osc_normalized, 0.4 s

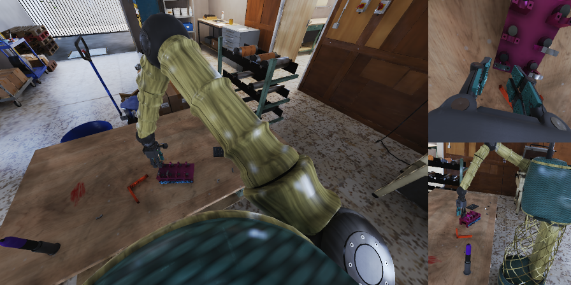R 739 36 876, 0 0 -100, -90 44 0, 44. Base. Head -27 47. Camera 121 -36 1605, 61 -31 -73, -45 -89 0

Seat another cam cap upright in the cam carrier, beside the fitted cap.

[0.002, -0.002, 0.017, 0.000, 0.000, 0.000, 0.21, 0.000, 0.000, 0.000, 0.000, 0.000]
